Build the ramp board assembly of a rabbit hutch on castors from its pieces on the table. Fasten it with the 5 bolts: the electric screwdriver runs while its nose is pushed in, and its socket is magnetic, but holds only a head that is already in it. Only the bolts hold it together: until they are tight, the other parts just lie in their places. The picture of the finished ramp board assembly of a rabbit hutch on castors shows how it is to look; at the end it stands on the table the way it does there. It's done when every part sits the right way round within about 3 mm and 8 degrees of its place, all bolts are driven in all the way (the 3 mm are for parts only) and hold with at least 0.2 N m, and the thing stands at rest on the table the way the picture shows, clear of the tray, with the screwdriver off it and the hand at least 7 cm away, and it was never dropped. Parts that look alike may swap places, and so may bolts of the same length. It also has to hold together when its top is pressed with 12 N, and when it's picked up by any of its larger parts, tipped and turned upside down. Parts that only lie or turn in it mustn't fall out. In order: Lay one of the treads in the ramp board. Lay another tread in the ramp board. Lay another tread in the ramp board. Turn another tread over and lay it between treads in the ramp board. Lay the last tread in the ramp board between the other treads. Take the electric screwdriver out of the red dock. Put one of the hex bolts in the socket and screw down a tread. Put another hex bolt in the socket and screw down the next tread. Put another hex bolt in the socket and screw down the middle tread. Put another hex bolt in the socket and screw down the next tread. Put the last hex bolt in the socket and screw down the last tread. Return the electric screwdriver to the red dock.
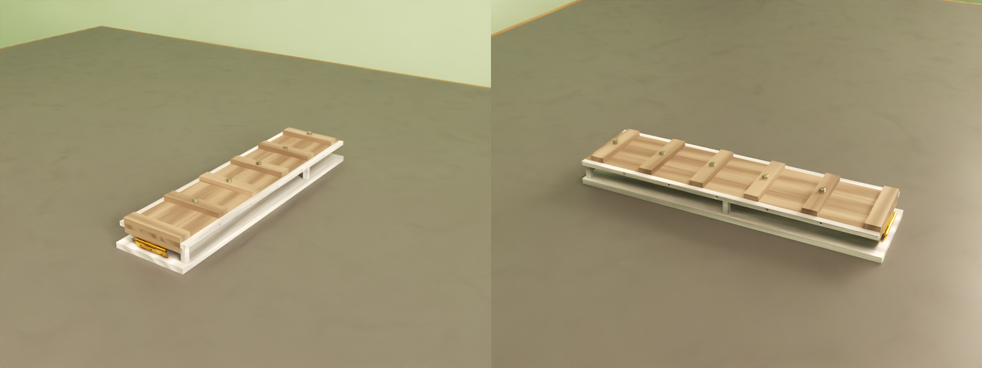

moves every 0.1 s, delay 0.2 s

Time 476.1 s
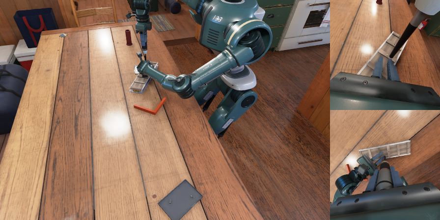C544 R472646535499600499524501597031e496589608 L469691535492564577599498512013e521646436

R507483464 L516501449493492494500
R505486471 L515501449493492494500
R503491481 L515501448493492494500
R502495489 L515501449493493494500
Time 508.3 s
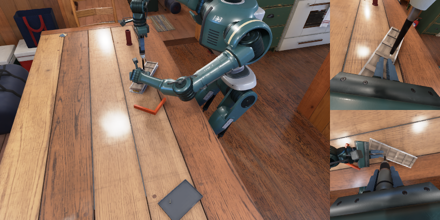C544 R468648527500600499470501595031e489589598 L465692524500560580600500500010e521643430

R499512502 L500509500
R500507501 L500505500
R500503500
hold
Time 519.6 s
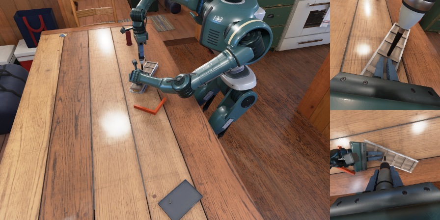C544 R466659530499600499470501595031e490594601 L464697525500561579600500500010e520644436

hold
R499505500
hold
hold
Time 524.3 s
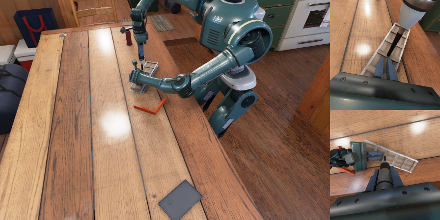C544 R466659530499600499470501595031e490594601 L464697526500561579600500500010e520644436

R499480500
R499481500
R500486500
R500493500
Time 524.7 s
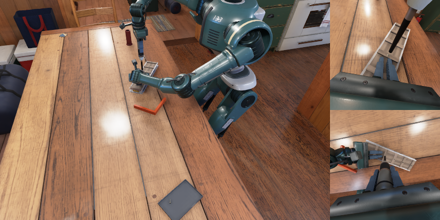C544 R466652530499600499470501595031e490592601 L464697525500561579600500500010e520644436

R499497500
hold
hold
hold
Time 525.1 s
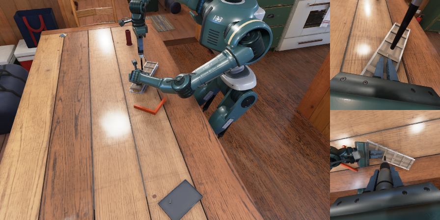C544 R466650530500600499470501595031e491591601 L464697525500561579600500500010e520644436

hold
hold
R500499500
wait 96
R501498496 L501498499
R502495490 L501490499499500500504
R503490480 L501482493500496498500e497487484
R505486470 L502479481500491494500
R507484463 L503484467500484490500
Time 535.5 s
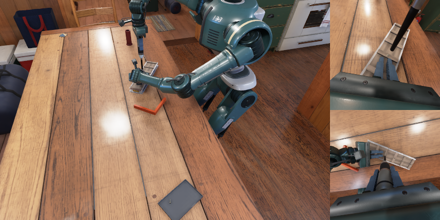C544 R466649528500600499470501595031e490591600 L464695525500562579600500500013e520643434

R508483459e489486465 L504493455500479486500
R508483461 L504499449500476484500
R507485465499500500500 L504499447500475483503
R505488473 L505500448500475483500
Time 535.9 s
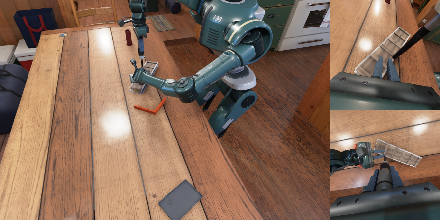C544 R469643513500600499470501595031e485586587 L465689512491562578597486522014e523637418

R503492483 L506500448500475483497
R502495492 L506500448500475483500
L506501447499475483500
R500499500 L506501448499475483500e520477474
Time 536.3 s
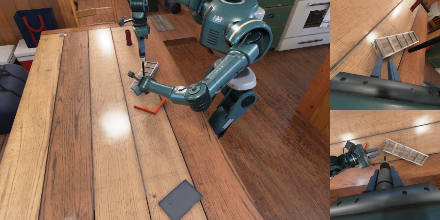C544 R471638501500600498470502595031e483582576 L467689489478566572575464555014e532630400

L506500446500474483500
L506500448500475484500
L507501447499475484500
L507501447499475484500
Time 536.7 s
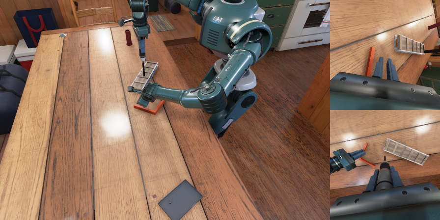C544 R471637501500600498470502595031e483583576 L470689465470573562538450578011e541621388

L507500446500475483500e519483487
L507500446500475483500
L507500447500475483500
L508500447499475484500
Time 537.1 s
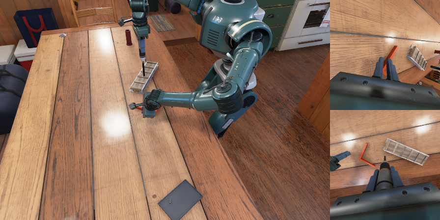C544 R471637501500600498470502595031e483583576 L473689442467581549494446584011e551614381

L509500446499475484500
L509500447500475483500
L509501447500475483500
L509500448499475484500e503492499
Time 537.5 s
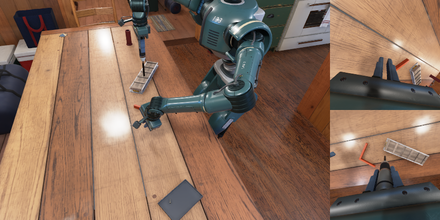C544 R471637501500600498470502595031e483583576 L477689419471588537451453573011e558609377

L510500447499475484500
L510500448499475484500
L509501448499475483500
L507498451500476484500
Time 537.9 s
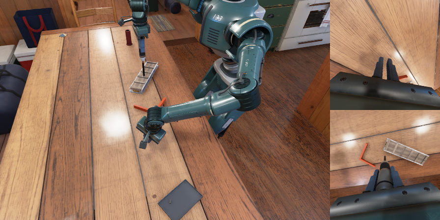C544 R471637501500600498470502595031e483581575 L481689395481594528417470547011e560606377

L509498454500478485500
L508499465499483489500
L505500477499489493500
L502500488499494496500
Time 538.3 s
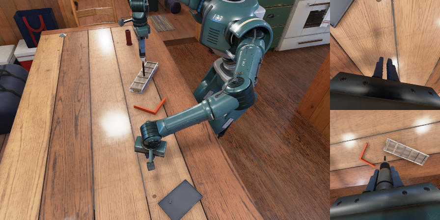C544 R471637501500600498470502595031e483582576 L486689374495597524401492514011e556607378

L501500495
hold
hold
hold
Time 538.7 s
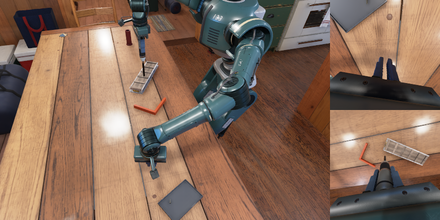C544 R471637501500600498470502595031e483582576 L487689367500597523400499502011e553608380

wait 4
B499504500
B496511500
L500501499 B494519500
B492524500
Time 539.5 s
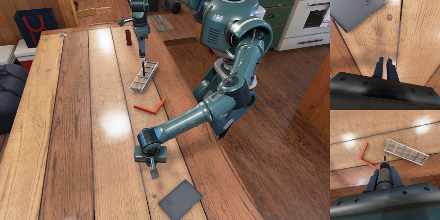C544 R472637501500600498470502595031e483582575 L488688367500597523400499503011e553608379

B491529500
B490532500
B490533500
B490532500
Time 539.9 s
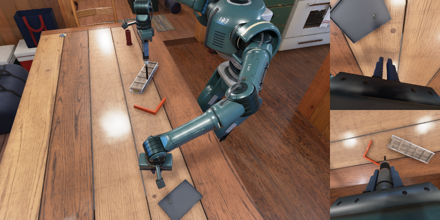C544 R477637492500600498470502595031e489582566 L493689358500597523400499503011e559608370

B490530500
B491526500
B493520500
B496514500
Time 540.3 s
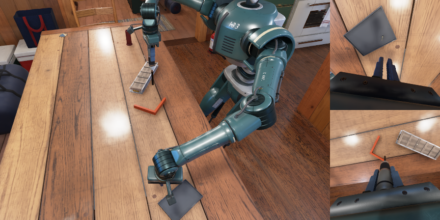C544 R485637479500600498470502595031e496582554 L501689346500597523400499503011e567608358

B498507500
hold
hold
hold
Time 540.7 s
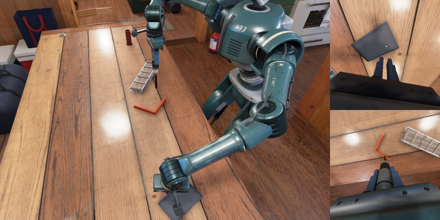C544 R489637473500600498470502595031e500582548 L505689340499597523400499503011e571608352

hold
hold
hold
hold
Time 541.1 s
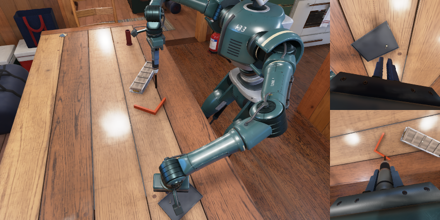C544 R489637473500600498470502595031e500582548 L505689340500597523400499503011e570608352

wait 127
R501496499 L500504500
R502490495 L500511500501501499500
R502483491 L500520500
R503476488 L501528500
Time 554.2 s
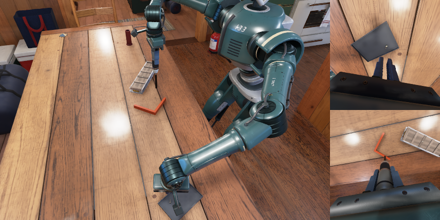C544 R489637473500600498470502595031e500581548 L505689340500597523400499503011e570608352

R504475488 L501528500501501500500
R503481491501500500500 L500521500
R501489495 L500514500500500500500
R501495498 L500510501
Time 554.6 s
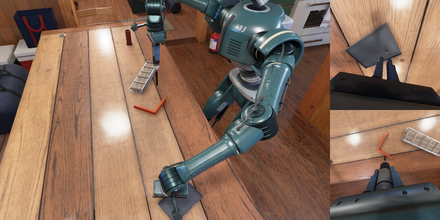C544 R490628469500600498470502595031e501577544 L505700340501597525400500504011e566615355

L500507500
R500499500
L500501500
hold
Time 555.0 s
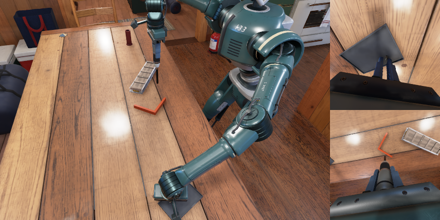C544 R491625467500600499470501595031e501576542 L505705340501597525400500504011e565618357

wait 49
L500501500500500500497
hold
L500501500500500500497
L500501500500500500497
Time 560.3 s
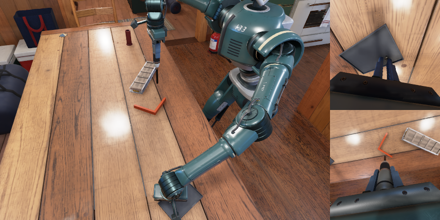C544 R491625467500600499470501595031e501576542 L505705340501597524400500504011e565618357

hold
L500501500
hold
hold
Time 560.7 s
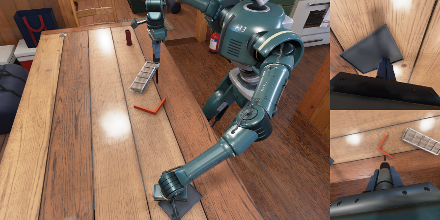C544 R491625467500600499470501595031e501576542 L505705340501597524400500504001e565618357

L500501500500500500497
hold
hold
L500501500500500500504
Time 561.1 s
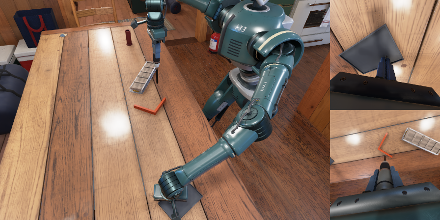C544 R491625467500600499470501595031e501576542 L505705340501597524400500504002e564618357

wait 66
L500498500
L500491500
L500482501
L499471503500502502500
L498468510499506505500
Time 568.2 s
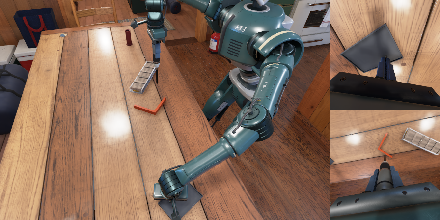C544 R491625467500600499470501595031e501576542 L505702340501597524400500504002e565617356

L497475523499513511500
L495485536498519516500
L494493542498522519500
L493498545498524520500
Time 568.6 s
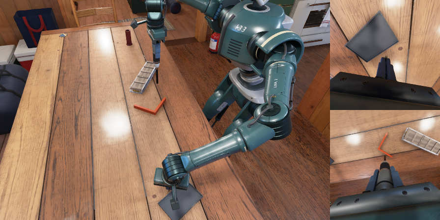C544 R491625467500600499470501595031e501576542 L504691347493597523402489518002e573609351

L494500545498523520500
L494499545498523521500e513500497
L494499544498524521500
L493499545498524521500
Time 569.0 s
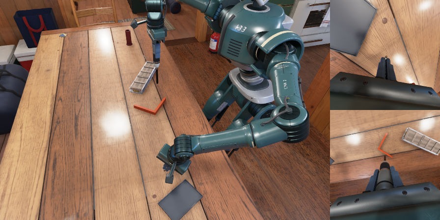C544 R491625467500600499470501595031e501576542 L500690366473593525422464551002e583608348

L494500545498523520500
L494499546497523520500
L495499546497523520500
L495498546498523520500
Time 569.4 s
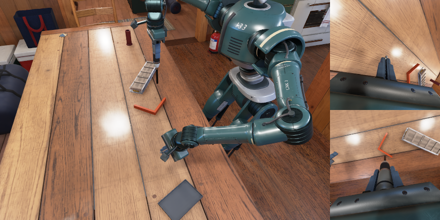C544 R491626467500600499470501595031e501575542 L497690386456583534459447574002e586610347

L495498547498524520500e490511503
L495498546498523520500
L496497547498523520500
L497496546498523520500
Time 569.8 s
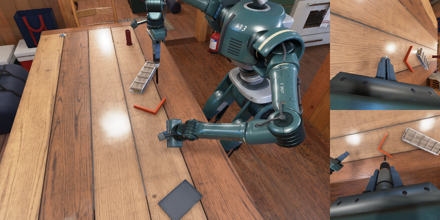C544 R491626467500600499470501595031e501575542 L495689406447570548504445584002e583614349

L498497546497524521500
L498498546497524521500
L499498546497524521500
L499498546498524521500
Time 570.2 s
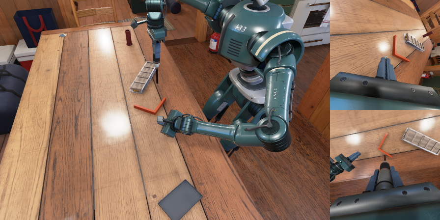C544 R491625467500600499470501595031e501576542 L493687427448556564548456576002e579624352

L499498545498524521500
L499499544497523521500
L499499541497521519500
L500499537498519517500
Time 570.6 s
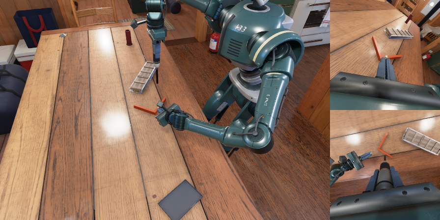C544 R491625467500600499470501595031e501576542 L492687447459544580582479554002e575640360

L500499526499513512500
L500499514499507507500
L500499506499503503500
hold
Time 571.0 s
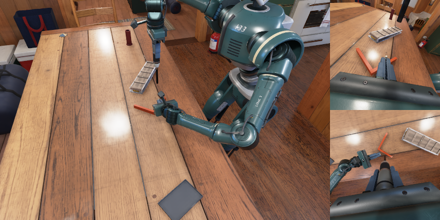C544 R491625467500600499470501595031e501576542 L492686461470539587594499533002e569648369

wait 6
B500499500
B501494500
B503488500
B505482500
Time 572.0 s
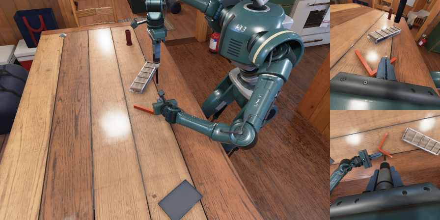C544 R491625467500600499470501595031e501576542 L492686461471539587595501531002e568649370

B506477500
R500499500 B506472500
B507469500
B508466500
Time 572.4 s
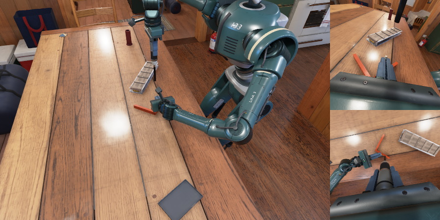C544 R487625474500600499470501595031e497576548 L488686468471539587595501532002e564649377

B508465500
B508465500
B508466500
B508468500
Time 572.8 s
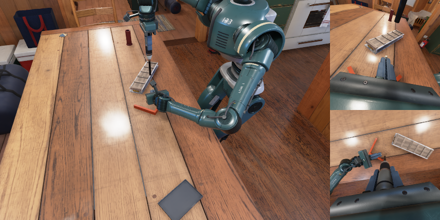C544 R480625487500600499470501595031e491576561 L482686481471539587595501531002e557649390

B507471500
B506475499
B505479499
B503484500
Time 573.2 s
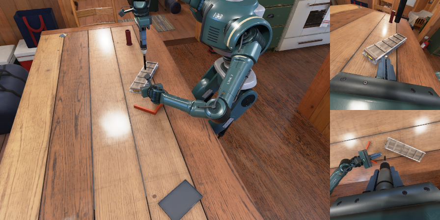C544 R473625500500600499470501595031e484576574 L475686494471539587595501531002e551648403

B502491500
hold
hold
hold
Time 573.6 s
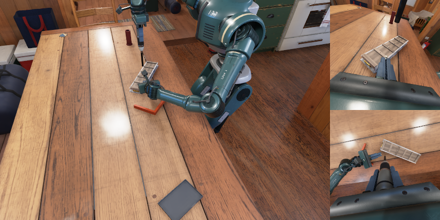C544 R470625507500600499470501595031e480576581 L471686501471540587595501531002e547648409

hold
hold
hold
hold
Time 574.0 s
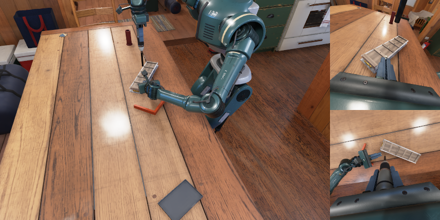C544 R470625506500600499470501595031e480576581 L471686500471539587595501531002e547649409

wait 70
R501502499500503500500
R503508496500508500500 L500500501501500500500
R505516493500514500500
R507523490500520500500 L500499501
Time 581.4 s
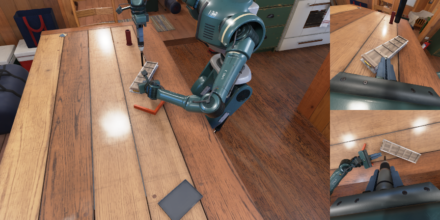C544 R470626506500600499472501596031e480576581 L471686500471539587595501531002e547649409

R507524490500521500500
R506517492499516500500
R504511496499509500500
R502510498500504500500 L500500500
